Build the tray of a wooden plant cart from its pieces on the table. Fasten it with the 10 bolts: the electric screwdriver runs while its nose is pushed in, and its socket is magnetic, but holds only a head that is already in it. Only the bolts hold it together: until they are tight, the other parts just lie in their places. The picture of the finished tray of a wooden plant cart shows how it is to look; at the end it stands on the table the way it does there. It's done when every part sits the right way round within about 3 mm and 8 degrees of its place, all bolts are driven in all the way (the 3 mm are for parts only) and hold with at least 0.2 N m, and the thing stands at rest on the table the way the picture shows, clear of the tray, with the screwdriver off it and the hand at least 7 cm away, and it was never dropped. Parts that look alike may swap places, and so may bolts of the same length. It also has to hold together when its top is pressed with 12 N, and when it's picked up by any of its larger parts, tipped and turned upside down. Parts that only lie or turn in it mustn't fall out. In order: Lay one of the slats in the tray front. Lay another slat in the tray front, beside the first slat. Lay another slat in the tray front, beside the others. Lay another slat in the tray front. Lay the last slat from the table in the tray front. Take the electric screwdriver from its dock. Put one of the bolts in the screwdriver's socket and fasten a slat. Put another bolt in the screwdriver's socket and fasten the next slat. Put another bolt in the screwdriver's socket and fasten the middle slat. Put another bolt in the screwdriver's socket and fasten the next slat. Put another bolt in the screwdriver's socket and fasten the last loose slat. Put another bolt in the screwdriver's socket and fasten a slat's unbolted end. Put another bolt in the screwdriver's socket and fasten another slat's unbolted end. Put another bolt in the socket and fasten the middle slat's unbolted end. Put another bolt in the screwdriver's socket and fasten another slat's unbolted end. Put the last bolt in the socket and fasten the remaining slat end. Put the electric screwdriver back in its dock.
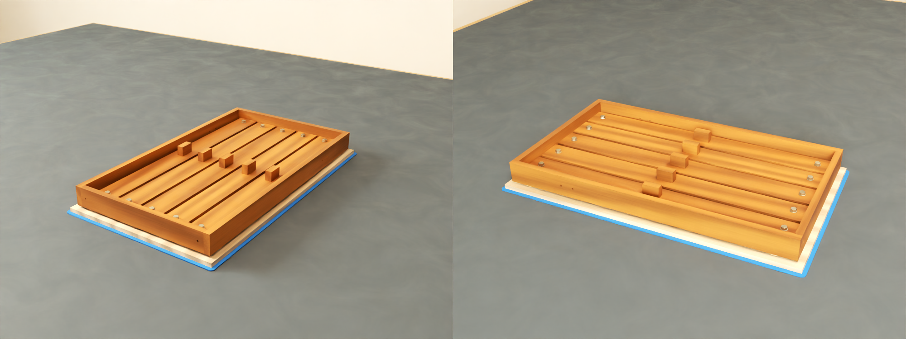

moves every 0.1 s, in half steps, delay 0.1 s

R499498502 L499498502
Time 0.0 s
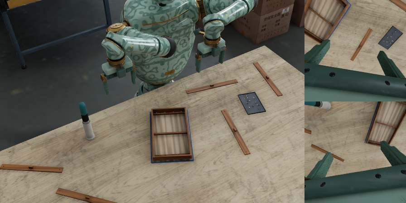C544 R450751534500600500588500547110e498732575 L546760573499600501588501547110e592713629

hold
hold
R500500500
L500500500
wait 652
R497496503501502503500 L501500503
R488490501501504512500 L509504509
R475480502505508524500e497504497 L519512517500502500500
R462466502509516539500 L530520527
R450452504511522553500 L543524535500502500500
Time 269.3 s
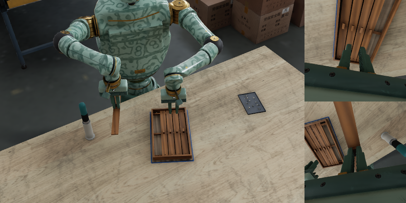C544 R445772528500600500400500499007e391721577 L505809553499600501400499498019e553756607

hold
hold
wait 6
B500502500
B498509500
B494520501
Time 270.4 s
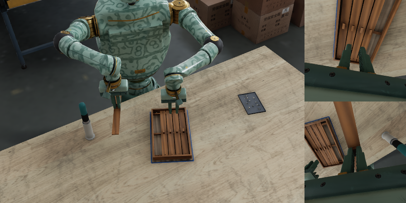C544 R445772528500600500400500499007e392721577 L505809553499600501400499498019e553756607

L505498504499500502500 B491531501
B490539501
B488544501
L498500499 B487548501
B487548502
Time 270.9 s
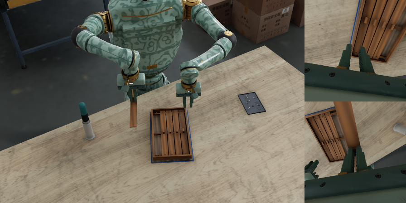C544 R464772538500600500400500499007e409721586 L524809563499600501400499498019e570756617

B488544502
B490537501
B493529501
B496518501
hold
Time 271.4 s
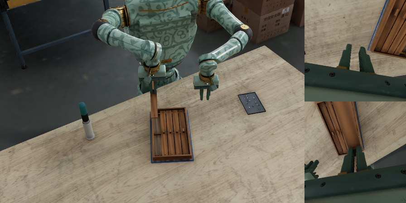C544 R484772548500600500400500498007e429721596 L544809574498600501400499497019e591756628

hold
hold
hold
hold
hold
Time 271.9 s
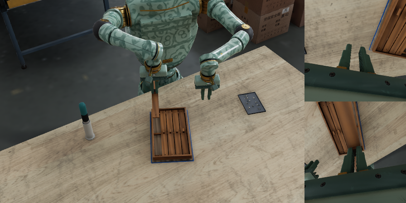C544 R485772548500600500400500498007e431721597 L544809574499600501400499497019e592756629

hold
hold
hold
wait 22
R499502502
R501512503
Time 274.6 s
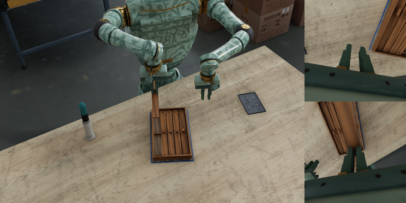C544 R484772548500600500400500498007e431721597 L544809574499600501400499497019e592756629

R501524503498500499500
R500538500
R499554497498500499500
R499570497496500500500
R499578497
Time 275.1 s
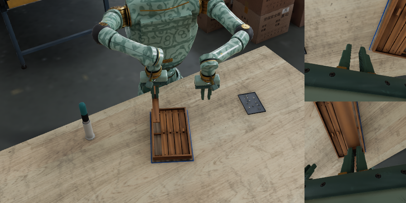C544 R485781548500600499400500498007e429726595 L544809574499600501400499497019e592756629

R500582500496500500500
R499586502
R498584499496500498500
R498584499495500498500
R500580500494500499500
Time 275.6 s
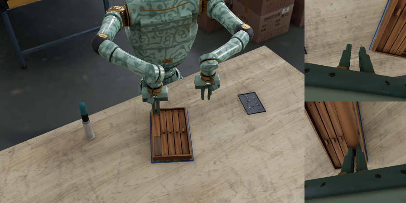C544 R484804547500600496400500498007e427738593 L544809574499600501400499497019e592756629

R502574501496502500500
R504562502
R502548501496500498500
R500534500
R497520501
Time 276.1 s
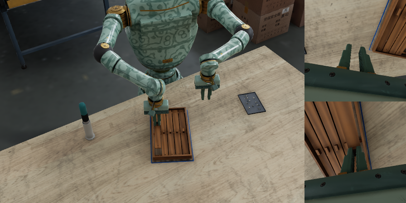C544 R485824547500600492400500499007e428749592 L544809574499600501400499497019e592756629

R499508502
hold
hold
hold
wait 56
R500506500
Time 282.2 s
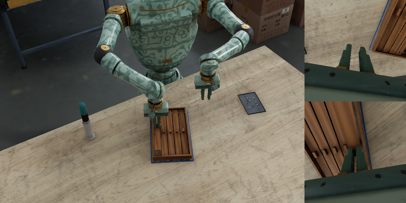C544 R485827547501600492400501499007e427751592 L544809574499600501400499497019e592756629

R499516502499498502500
R499522502
R499522502
R500520504
R499516506503500499500
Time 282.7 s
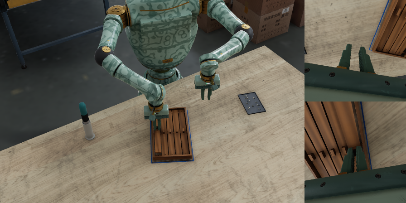C544 R485831547500600492400500498007e428753591 L544809574499600501400499497019e592756629

R499512506
R499508506504500500500
R498508504506500501500
R499508502506500501500
R501508503504500500500
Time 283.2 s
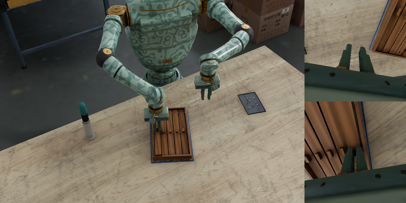C544 R484835548500600495400500498007e429756592 L544809574499600501400499497019e592756629

R499508502504500500500
R500508500504500500500
R500508500
R500504500502500501500
R499502502
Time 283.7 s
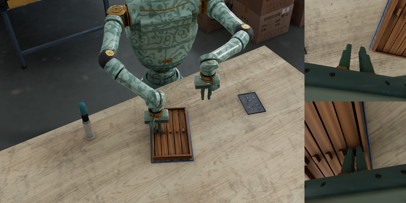C544 R484837548500600500400500498007e432758591 L544809574499600501400499497019e592756629

R499502502
R499500502500500500515
R499500502500500500508
hold
hold
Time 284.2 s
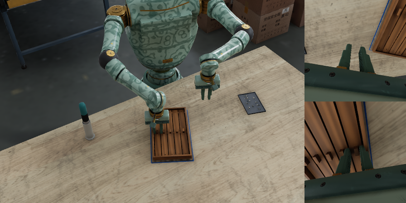C544 R485838548500600500400500498016e432758591 L544809574499600501400499497019e592756629

hold
hold
hold
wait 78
R500492500
R498480499
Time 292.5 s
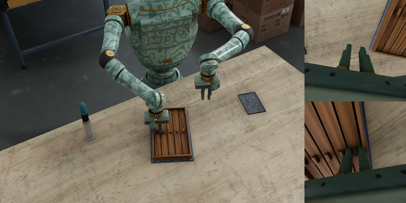C544 R484838548500600500400500498014e432758591 L544809574499600501400499497019e592756629

R497466501500502500500
R499452502500506500500
R500430500500510500500
R501418503500514500500
R502412505500518500500
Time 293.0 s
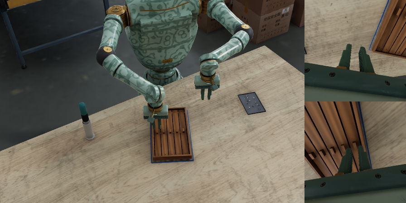C544 R484827548500600500400500503015e430752591 L544809574499600501400499497019e592756629

R500406504502520501500
R498404504502522501500
R497402501500522500500
R496398498500524500500
R493400497502524501500
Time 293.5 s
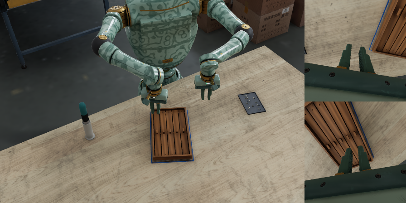C544 R484801548500600500402500522015e427737593 L544809574499600501400499497019e592756629

R485406500502524501500
R475416502499524502500
R460428502499526502500
R444446499500526500508
R427468496500526500500
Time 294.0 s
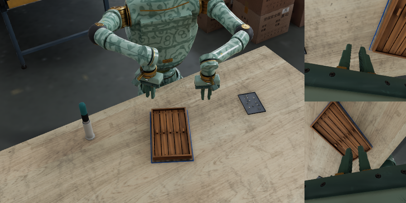C544 R478776548500600500411500545015e424725596 L544809574499600501400499497019e592756629

R414482496500524500539
R406492499500522500500
R403496502502522501517
R403498500502524501500
R404500499500524500500
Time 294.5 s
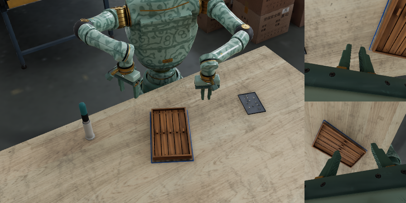C544 R454772548500600500423500564070e407723602 L544809574499600501400499497019e592756629

R403500500500522500500
R401500501501522503500
R403500500499522502500
R403502500499524502500
R402502500500524500500
